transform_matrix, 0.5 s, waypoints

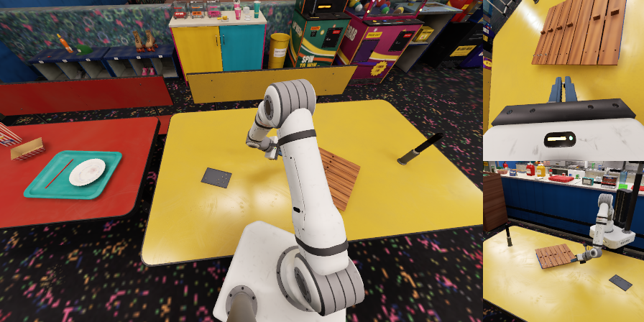R 564 160 102, 37 -70 -61, -90 -9 -43, 6. Base. Head 22 55. Camera -10 178 785, 53 22 -82, 38 -92 0
matrix: -0.249 -0.896 0.368 0.564 -0.706 -0.092 -0.702 0.160 0.663 -0.435 -0.609 0.102; gripper: 0.006
base: 0.000 0.000 0.000
head: 0.391 0.959

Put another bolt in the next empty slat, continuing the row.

matrix: 0.051 -0.906 0.420 0.641 -0.337 -0.412 -0.847 0.052 0.940 -0.098 -0.326 0.086; gripper: 0.000
head: 0.390 0.958
